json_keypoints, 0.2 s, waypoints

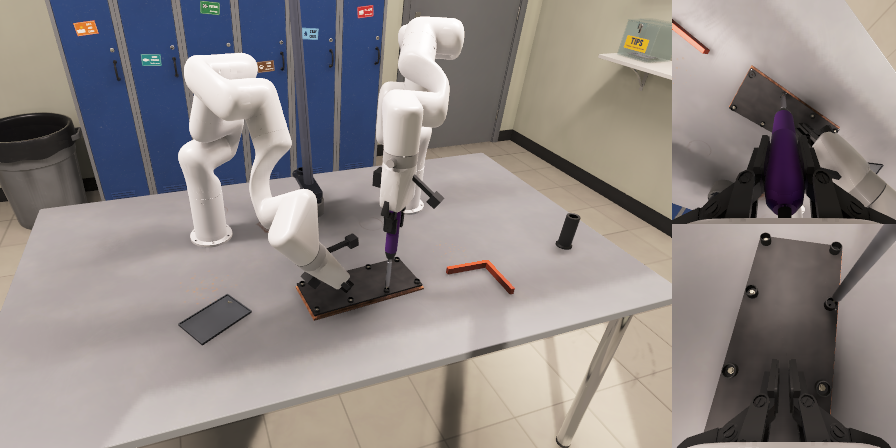R 440 -33 44, -16 60 -79, 97 26 0, 10. L 475 76 234, 1 0 -100, 65 -76 1, 30. Camera 1318 -363 816, -80 28 -54, 32 95 2
{"right": {"points": [459.8, -104.9, 138.7, 426.0, -37.3, 44.3, 455.0, -29.5, 44.3]}, "left": {"points": [473.3, 76.9, 354.4, 490.6, 57.4, 234.7, 458.6, 95.3, 234.1]}}

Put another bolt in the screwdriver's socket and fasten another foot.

{"right": {"points": [459.9, -103.6, 138.8, 426.1, -36.5, 44.0, 455.1, -28.7, 44.0]}, "left": {"points": [472.7, 77.6, 348.4, 480.4, 69.5, 228.5, 467.5, 84.7, 228.3]}}
